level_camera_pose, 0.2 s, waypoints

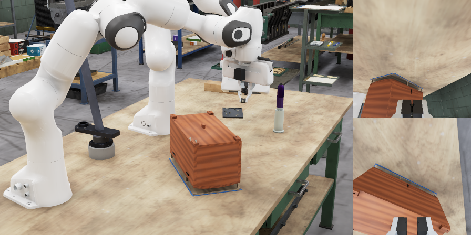R 239 471 1713, -1 100 0, 69 0 -72, 11. L 274 602 2034, -15 84 -52, 96 1 -27, 2. Camera 757, 0 32 95, 100 1 0
R560618678499600500569500428011 L568651758485584448596501473002

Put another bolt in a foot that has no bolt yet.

R567620683500600500585500447011 L571648743477575438594500465000
